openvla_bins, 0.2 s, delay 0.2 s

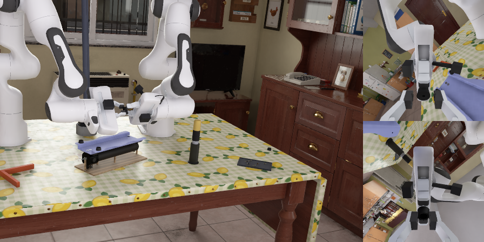R -234 -45 1782, 89 -4 45, -25 -88 41, 17. L -211 -46 1793, -89 4 -45, -38 47 80, 32. Camera 699, 9 -96 -27

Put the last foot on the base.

128 128 128 128 128 128 0 145 127 136 130 129 125 102
